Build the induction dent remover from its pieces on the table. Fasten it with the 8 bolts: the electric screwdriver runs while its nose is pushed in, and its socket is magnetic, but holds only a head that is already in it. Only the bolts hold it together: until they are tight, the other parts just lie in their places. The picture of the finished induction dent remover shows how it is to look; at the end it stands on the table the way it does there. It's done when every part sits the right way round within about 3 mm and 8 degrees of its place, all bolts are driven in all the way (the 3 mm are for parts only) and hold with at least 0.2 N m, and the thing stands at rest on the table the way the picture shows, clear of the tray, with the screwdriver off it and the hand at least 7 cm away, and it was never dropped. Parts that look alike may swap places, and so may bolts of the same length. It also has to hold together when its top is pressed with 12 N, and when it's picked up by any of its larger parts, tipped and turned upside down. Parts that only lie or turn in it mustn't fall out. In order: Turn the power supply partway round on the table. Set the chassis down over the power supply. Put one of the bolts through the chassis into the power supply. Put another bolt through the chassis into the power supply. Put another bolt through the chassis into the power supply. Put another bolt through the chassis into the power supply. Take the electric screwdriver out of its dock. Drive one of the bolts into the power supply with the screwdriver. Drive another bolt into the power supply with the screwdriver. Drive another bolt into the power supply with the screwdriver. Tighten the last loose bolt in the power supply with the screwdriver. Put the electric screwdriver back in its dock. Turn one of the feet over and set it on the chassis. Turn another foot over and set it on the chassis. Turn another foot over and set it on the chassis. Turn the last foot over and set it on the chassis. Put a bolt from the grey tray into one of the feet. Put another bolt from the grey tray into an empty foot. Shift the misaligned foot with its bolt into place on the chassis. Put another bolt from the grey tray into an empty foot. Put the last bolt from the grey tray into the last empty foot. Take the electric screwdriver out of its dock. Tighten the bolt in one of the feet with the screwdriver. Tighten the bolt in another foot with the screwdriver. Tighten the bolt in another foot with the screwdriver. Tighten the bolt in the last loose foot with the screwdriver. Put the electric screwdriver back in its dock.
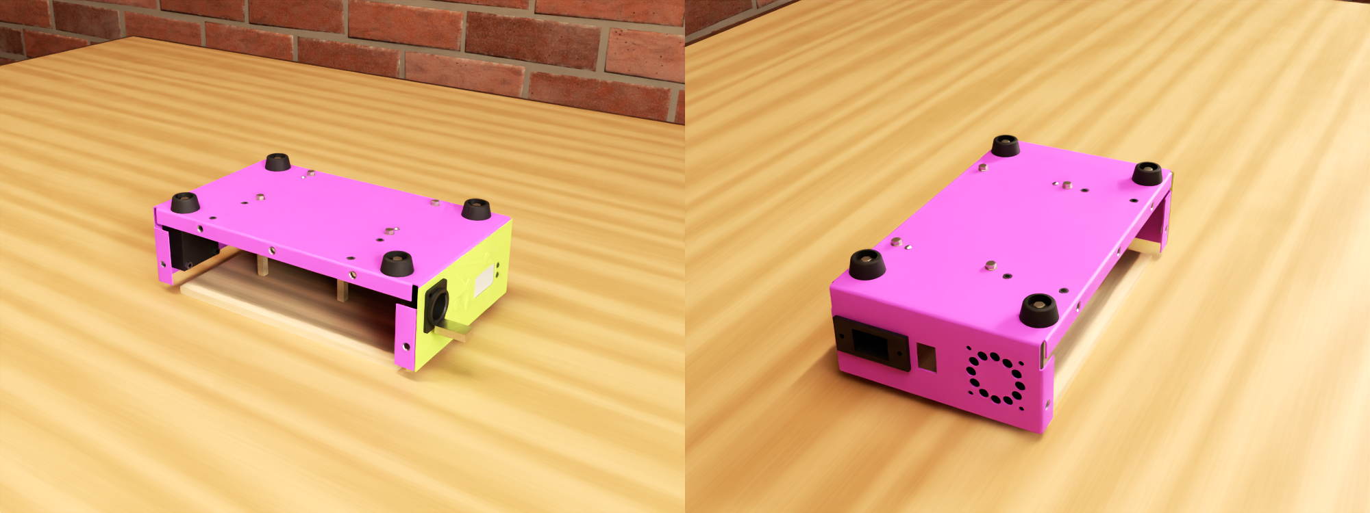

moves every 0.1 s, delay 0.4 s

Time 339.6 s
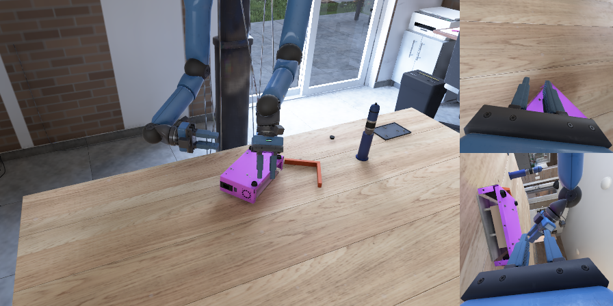C534 R495657501598500479500400500031e473622577 L537670468498576435401488489029e563611581

L541512529504470514500
L540509529504469514500
L539505529504469514500
L537501530504468513500
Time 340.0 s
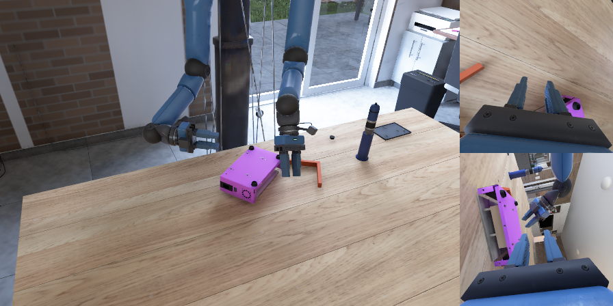C534 R495657501598500479500400500031e473622577 L558675478507581442422468446037e570616589

L535500531503468513500
L532499532503468513500
L528498534503468513500
L524498536503467512500
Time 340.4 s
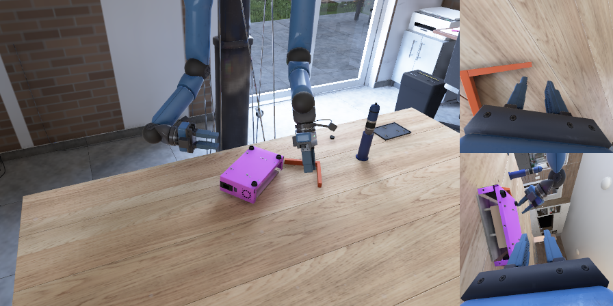C534 R495657501598500479500400500031e473622577 L576679492513587452464459416037e575619599

L521499539504467511500
L519500540505467511500
L518501540505467511500
L518502540504467510500
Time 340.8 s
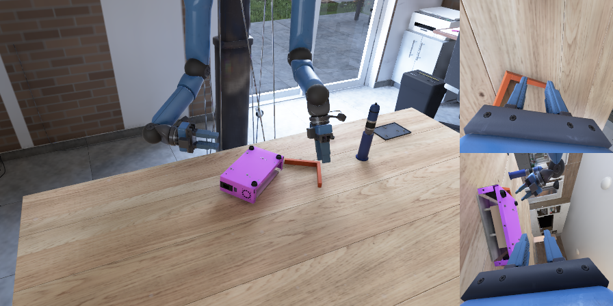C534 R495657501598500479500400500031e473622577 L591679509515592464525462411037e577622610

L518500540504467509500
L518498540504467509500
L516497540504466509500
L513498540505466508500
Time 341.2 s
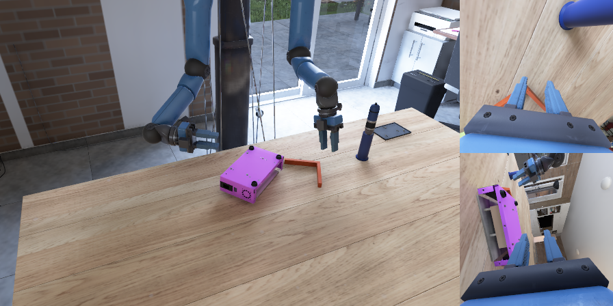C534 R495657501598500479500400500031e473622577 L599679527514597478572475435037e577623620

L513497539505466507500
L512497538505467506500
L509499534504470505500
L506502529504474504500
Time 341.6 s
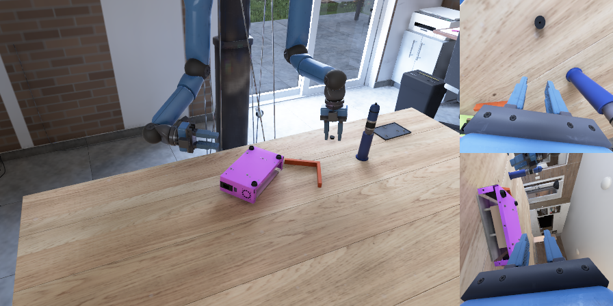C534 R495657501598500479500400500031e473622577 L606678545508599489597490479037e575623628

L504505520503483503500
L502508511502491501500
L501508504501496500500
L500506500
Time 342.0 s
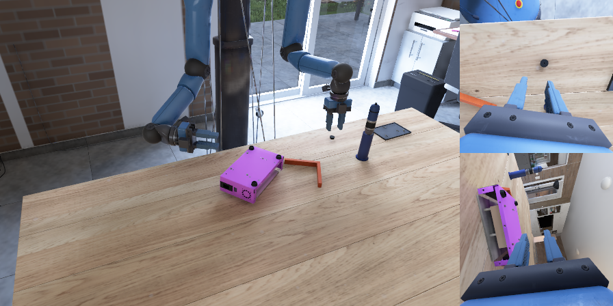C534 R495657501598500479500400500031e473622577 L610677560502600496597498523037e572622632

L500503499
L500501500
hold
hold
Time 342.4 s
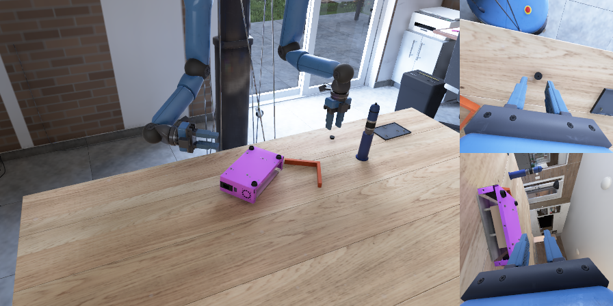C534 R495657501598500479500400500031e473622577 L611680566500600499592500540037e570622634

hold
hold
hold
hold
hold
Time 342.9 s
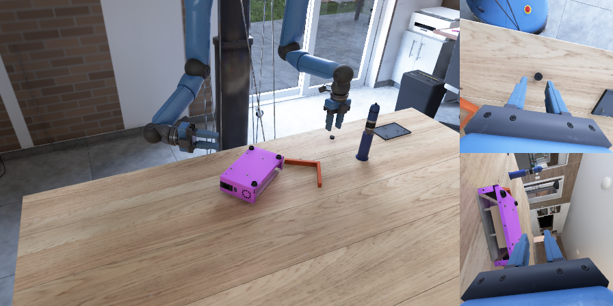C534 R495657501598500479500400500031e473622577 L611681566500600500592500540037e570622634

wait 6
L500503500
L501510501
L502517501
L502522501
L502521500
L502514500
L501508500
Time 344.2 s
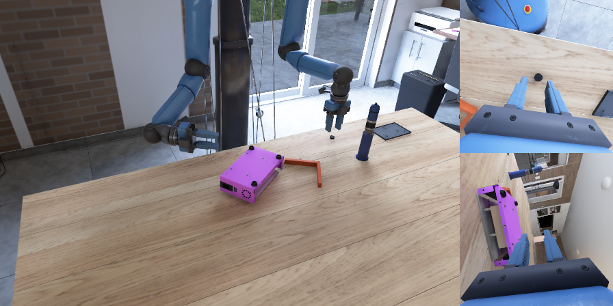C534 R495657501598500479500400500031e473622577 L611683566500600500592500540037e570622634

hold
hold
L500500501500500500462
L500500501
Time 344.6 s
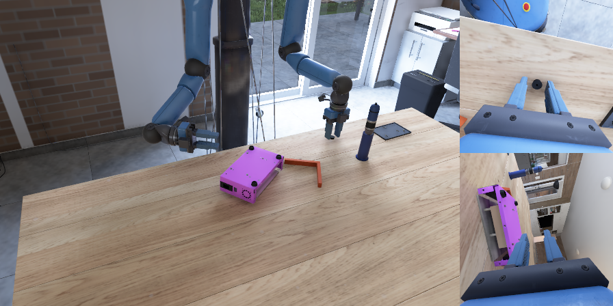C534 R495657501598500479500400500031e473622577 L612692566500600500592500540037e570622632

hold
hold
hold
hold
hold
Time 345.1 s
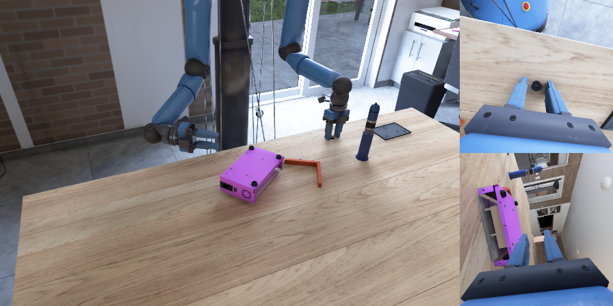C534 R495657501598500479500400500031e473622577 L612693566500600500592500540037e570622633

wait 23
L500498500
L500495500
R501500500499499500500 L499492500500500501500
R503500500498498500500 L497490498499499502500
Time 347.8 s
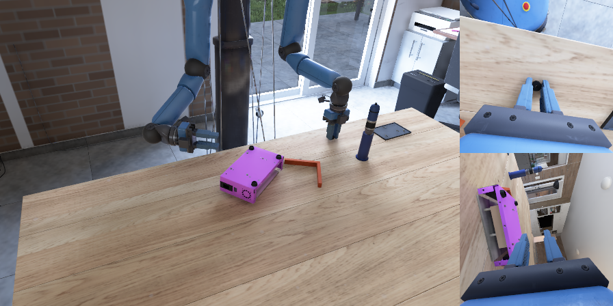C534 R495657501598500479500400500031e473622577 L612693566500600500592500540019e570622633

R511500500494493500500 L494489494496498504500
R520501499488488499505 L490489488493497507500
R529500500482483500500 L485490480490495512500
R537498503477479503500 L481491474487494515500
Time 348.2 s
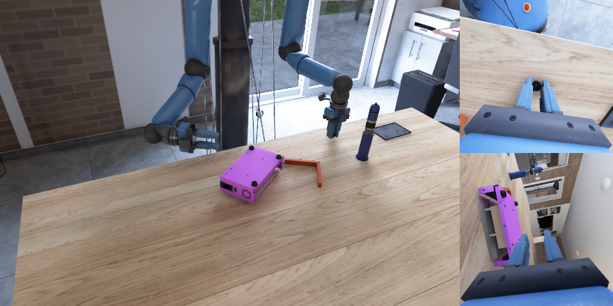C534 R495657501598500480500400501031e473622577 L612690566499600499592501540019e570622633

R541497505475478506500 L479490472485493517500
R542496506474478508505 L477489473484493518500
R540497507474478507500 L478488474484493518500
R538499506474478506500 L479488474484494519500
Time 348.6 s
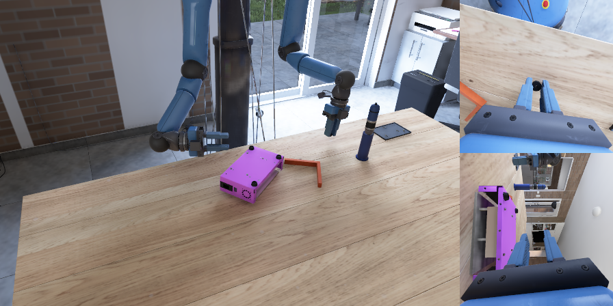C534 R508657502600499505497404527031e471621567 L605685557483597483587523545019e570622632

R538501504473477503500 L479488473483494519500
R538502502474476501500 L479488474483493519500
R538503502475476500503 L479487475483493520500
R539505502475476499500 L480485475482493521500
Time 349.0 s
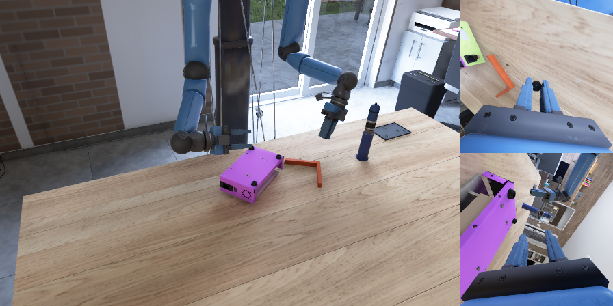C534 R525656505594514532492418557036e474620561 L597681547464585461574551544019e570622632

R539507502475475498494 L481484476482493521500
R539507501475475497500 L482484477483493520500
R536508501476475497500 L483485477485493519500
R532510501476475496500 L484486478486493519500
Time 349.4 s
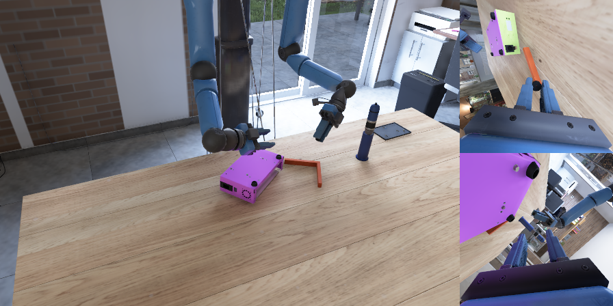C534 R544658507574535557463450578039e484616548 L587674533446554435546583531019e570622631

R531511501478478496500 L485486481487493518500
R530510502481480496500 L487487484489494515500
R524508505486486497500 L491491489493496510500
R517505508492492498500 L496495493496497506500
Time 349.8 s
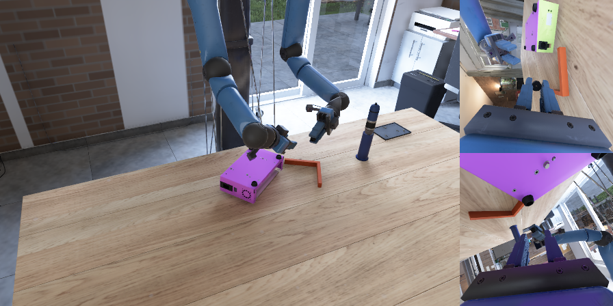C534 R559661508555552566434478572033e494610541 L580668524443524422521597514019e571622630

R509503508496497499500 L498497497498499503500
R505500506
hold
hold
